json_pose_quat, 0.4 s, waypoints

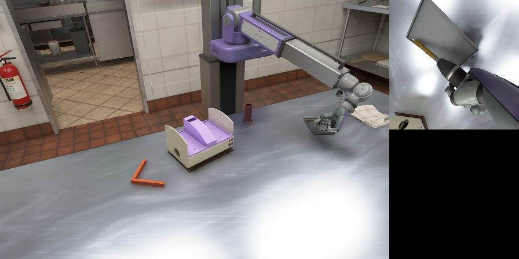R 708 23 67, -30 -94 -15, 21 9 -97, 0, tips 36 65 102, 19 31 75, 6 29 74, -8 26 68, -19 29 64. Base. Camera 1469 -780 711, -80 27 -53, 35 93 -6
{"arm": {"position": [0.708, 0.023, 0.067], "rotation": [0.042, -0.180, -0.738, 0.649], "gripper": 0.000, "thumb": [0.036, 0.065, 0.102], "index": [0.019, 0.031, 0.075], "middle": [0.006, 0.029, 0.074], "ring": [-0.008, 0.026, 0.068], "little": [-0.019, 0.029, 0.064]}, "base": [0.000, 0.000, 0.000]}

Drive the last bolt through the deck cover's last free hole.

{"arm": {"position": [0.709, 0.023, 0.068], "rotation": [0.043, -0.179, -0.740, 0.647], "thumb": [0.033, 0.070, 0.098], "index": [0.019, 0.031, 0.056], "middle": [0.006, 0.029, 0.072], "ring": [-0.008, 0.027, 0.056], "little": [-0.015, 0.030, 0.062]}}
